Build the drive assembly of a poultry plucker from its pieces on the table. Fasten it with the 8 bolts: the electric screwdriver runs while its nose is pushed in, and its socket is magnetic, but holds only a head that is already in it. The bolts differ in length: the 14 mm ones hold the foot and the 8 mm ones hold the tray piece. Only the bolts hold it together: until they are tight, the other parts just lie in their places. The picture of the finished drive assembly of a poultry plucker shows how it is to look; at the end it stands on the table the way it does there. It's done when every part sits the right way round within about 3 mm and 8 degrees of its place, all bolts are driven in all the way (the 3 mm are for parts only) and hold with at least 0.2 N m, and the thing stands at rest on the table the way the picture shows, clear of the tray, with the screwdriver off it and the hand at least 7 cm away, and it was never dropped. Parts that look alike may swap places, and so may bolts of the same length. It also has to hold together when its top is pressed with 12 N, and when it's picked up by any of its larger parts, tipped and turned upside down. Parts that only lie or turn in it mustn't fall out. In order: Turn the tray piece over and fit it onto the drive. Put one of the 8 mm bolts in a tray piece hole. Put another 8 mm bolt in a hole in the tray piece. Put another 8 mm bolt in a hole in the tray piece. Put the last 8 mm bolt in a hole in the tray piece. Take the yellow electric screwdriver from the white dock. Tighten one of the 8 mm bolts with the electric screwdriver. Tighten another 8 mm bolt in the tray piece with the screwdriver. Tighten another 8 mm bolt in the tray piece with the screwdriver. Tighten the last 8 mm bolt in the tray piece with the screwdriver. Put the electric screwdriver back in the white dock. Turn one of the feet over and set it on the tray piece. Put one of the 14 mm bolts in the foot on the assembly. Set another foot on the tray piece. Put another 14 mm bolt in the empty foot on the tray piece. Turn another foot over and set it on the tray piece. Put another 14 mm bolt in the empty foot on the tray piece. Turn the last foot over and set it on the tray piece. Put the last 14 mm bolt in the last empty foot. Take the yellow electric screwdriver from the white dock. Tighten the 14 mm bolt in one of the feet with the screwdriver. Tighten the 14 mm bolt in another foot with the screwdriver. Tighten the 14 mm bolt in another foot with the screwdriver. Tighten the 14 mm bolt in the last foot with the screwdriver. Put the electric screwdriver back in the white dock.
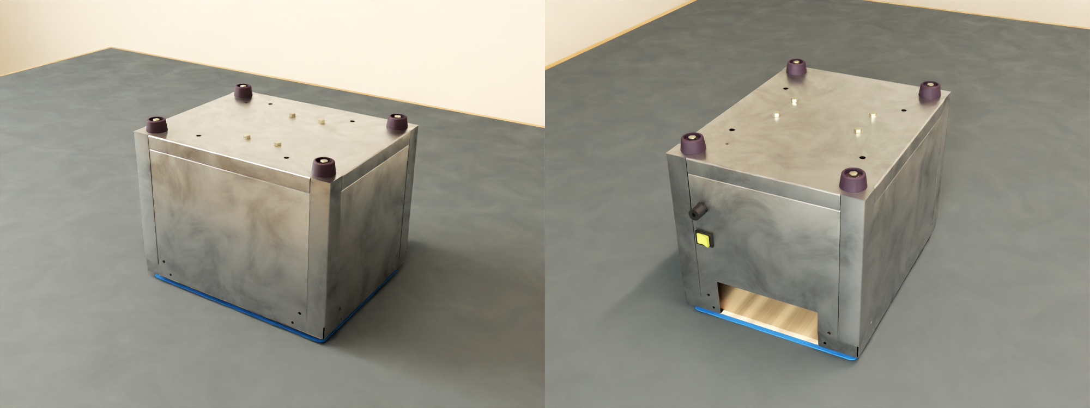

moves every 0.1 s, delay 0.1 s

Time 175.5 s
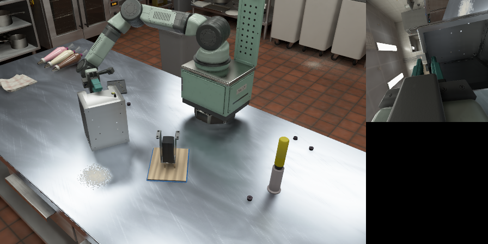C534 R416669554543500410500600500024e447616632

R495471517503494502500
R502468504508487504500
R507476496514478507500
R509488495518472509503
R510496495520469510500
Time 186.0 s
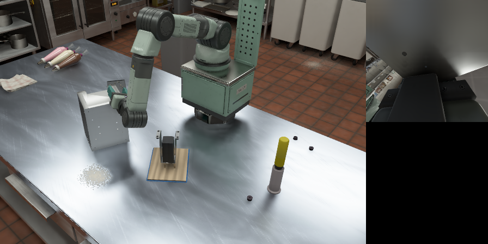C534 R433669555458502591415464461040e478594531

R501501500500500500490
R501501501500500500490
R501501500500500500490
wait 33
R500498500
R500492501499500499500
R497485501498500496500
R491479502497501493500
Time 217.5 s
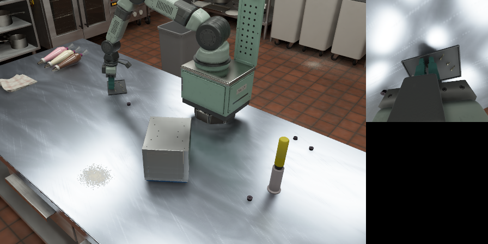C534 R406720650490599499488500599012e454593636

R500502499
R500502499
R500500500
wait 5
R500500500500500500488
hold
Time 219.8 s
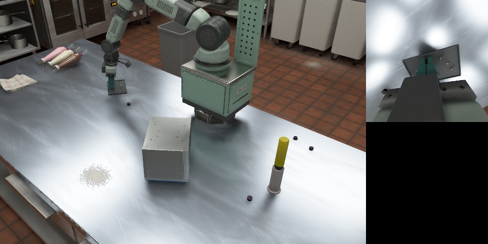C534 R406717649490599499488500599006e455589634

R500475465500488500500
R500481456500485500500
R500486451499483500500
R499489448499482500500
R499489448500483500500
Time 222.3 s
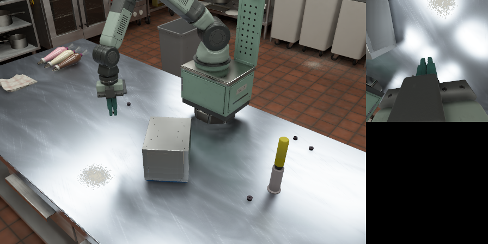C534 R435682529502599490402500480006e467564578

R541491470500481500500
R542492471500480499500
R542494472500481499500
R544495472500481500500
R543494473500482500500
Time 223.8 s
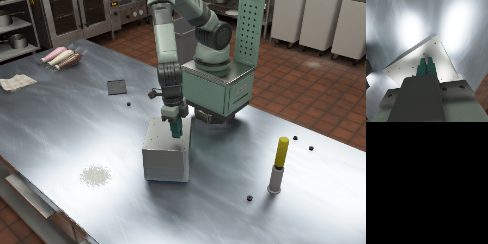C534 R496680490510599496458500409006e484564550

R499504501
R499503501
hold
hold
R499500500500499500514
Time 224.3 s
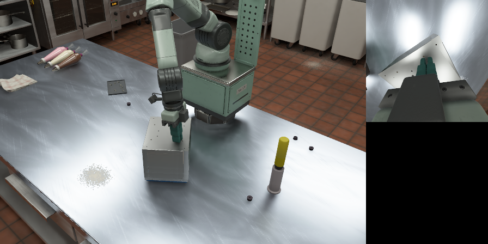C534 R496683490510599496458500409006e482566549

R499500500500499500507
R500500500500500500500
hold
hold
hold
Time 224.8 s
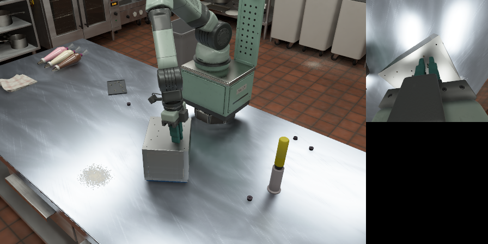C534 R496683490510599496458500409013e482566549

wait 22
R500499500498500494500
R500497500494500486500
R499496501489500477500
R499496502486500470500
R498495501483501466500
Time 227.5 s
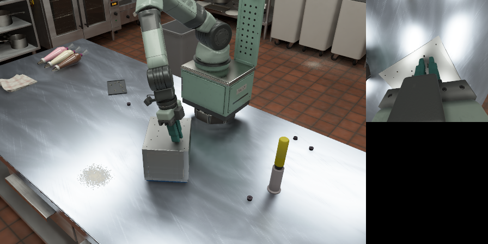C534 R496682490528595488459501409013e470572557

R499495501483501465500
R498496501482501464500
R497496500483500465500
R497497501485500469500
R498499501488500475500
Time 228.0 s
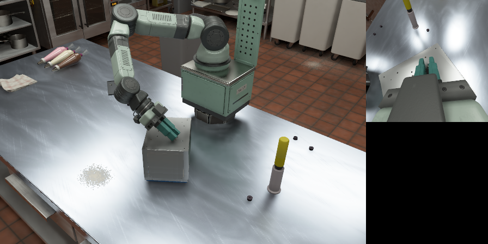C534 R495680491580548463458500409013e440622588

R499501500493500485500
R500502500497500494500
R500502500
R500502500
hold
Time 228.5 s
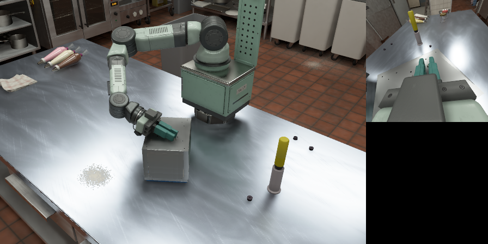C534 R494680491587529460458500409013e440633591

R500501499
hold
hold
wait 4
R501500501
hold
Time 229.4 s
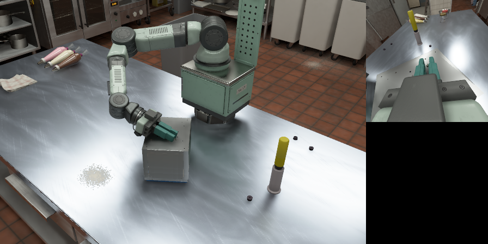C534 R494680491587529460458500409013e440634590

hold
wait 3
R500499500500500500487
hold
R500500500
hold
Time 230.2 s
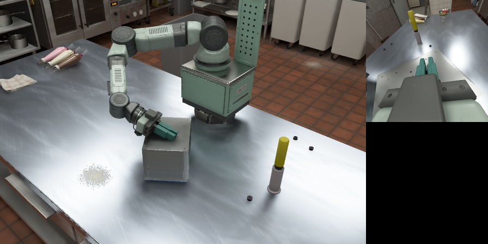C534 R494680491587529460458500409006e440633591

hold
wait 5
R501497500502500504500
R502493500505500509500
R503490500509500518500
R504490501513500527500
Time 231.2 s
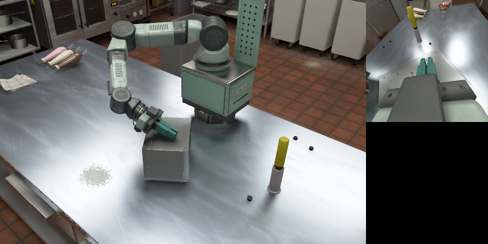C534 R495678491584539461458500409006e440627590

R505494503516500533500
R505499504517500535500
R505502505517500535500
R504502505518500536500
R502503505517500536500
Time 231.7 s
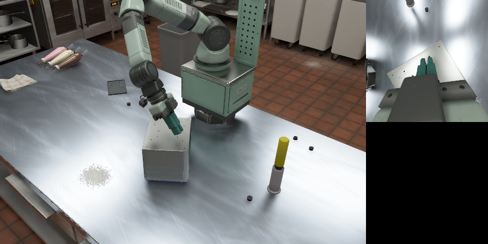C534 R498677493543588481458501409006e457580571

R501504504516500534500
R501506502512500526500
R500508500507500516500
R500508500504500508500
hold
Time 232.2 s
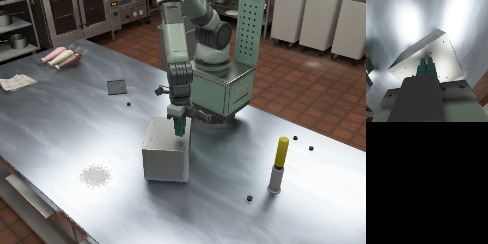C534 R498680494498600501457500410006e492561548

hold
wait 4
R500501500
R501502500
R501502500
R501502500
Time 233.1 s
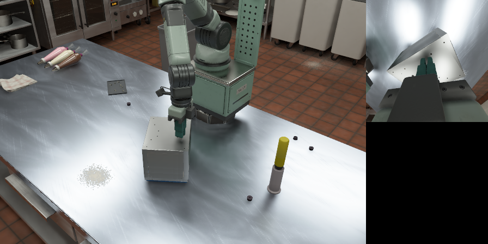C534 R498681494498600501457500410006e492561547

R500502500
R500502500
R500502500
R500502500
R500502500
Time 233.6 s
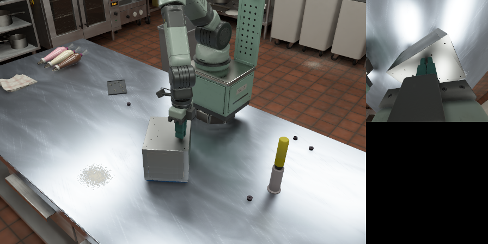C534 R499682494498600501457500410006e492562546

R500501501
R500501501
hold
hold
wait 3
R500500501500495500500
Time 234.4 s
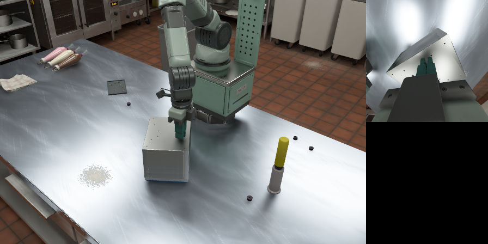C534 R498683495498600501457500410006e492562546

R501501502500487500500
R501502503500475500500
R501502503501463500500
R500502504501456500500
R499502504500451500500
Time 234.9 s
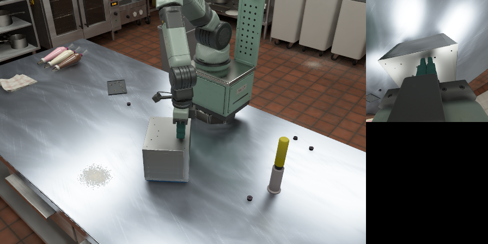C534 R499683496497600501500501400006e489563547

R498502505500448499500
R498502505500448499500
R497502505500448499500e475512512
R496503504500447500500
R495503502501449500500
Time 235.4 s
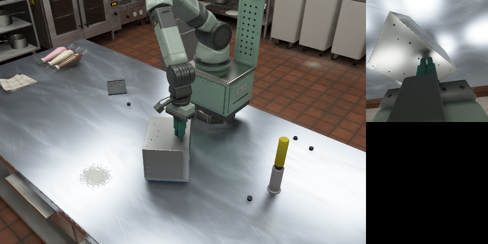C534 R497683498498600497586500449006e476568554

R495503501501450500500
R495503501500459499500
R496502501500470500500
R498502501
R500502501501506500500
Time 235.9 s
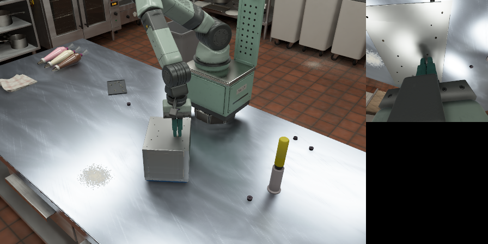C534 R495683498500600497599500512006e469573557

R502502501501525500500
R504502501501540500500
R504502501501550500500
R504501500501554500500e519489489
R504501499501556500500
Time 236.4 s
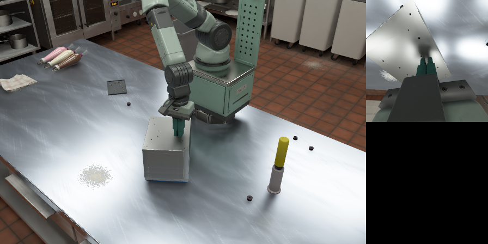C534 R497683498499600497588499453006e475568555

R503501498501557501500
R502501497501557501500
R501501496501557500500
R500501496500557500500
R499501496500558500500
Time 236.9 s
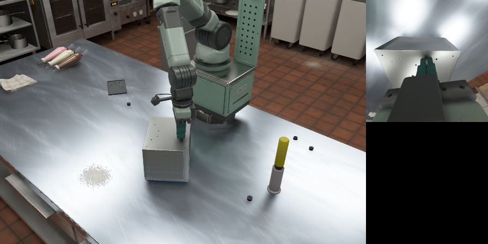C534 R499683495498600500495500400006e488563548

R498502496501558500500
R497502497501557500500
R497502498501557501500
R496502498500557501500
R495502499500558500500
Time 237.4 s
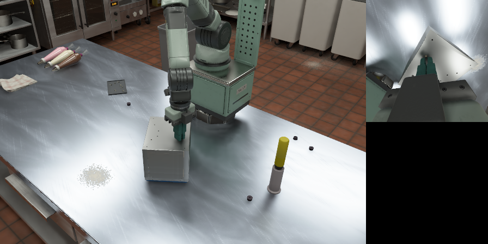C534 R498683493498600502417500444006e495561544

R494502501500557500500
R494502502501557500500e509500495
R495503503501558500500
R495503504501558500500
R496503505501556500500
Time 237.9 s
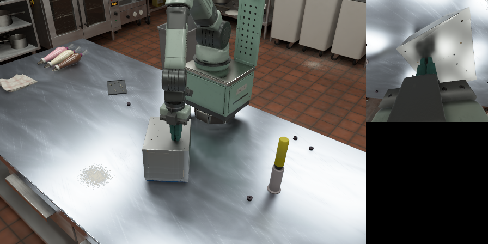C534 R495683493502600502410501543006e501560542

R496503506501557501500
R497503506501558501500
R498502506501557501500
R499502506500557500500
R500502506500556500500
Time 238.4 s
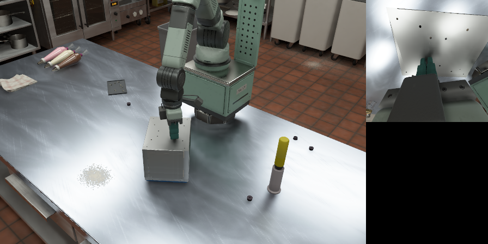C534 R493683495503600500500500600006e511559540

R501502506501558501500
R502502506501557501500
R503502505501557501500
R504502504501557500500
R505502503501557500500
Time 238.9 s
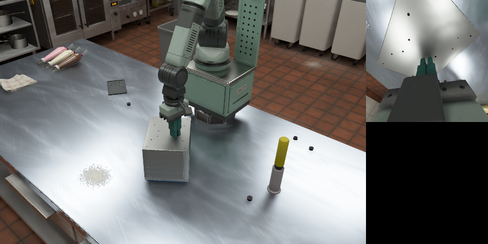C534 R494683498502600498585500552006e521558537

R506502502500558501500
R506502500501556501500
R506502500501555500500
R505502499500555500500
R504502499500546500500e526510491
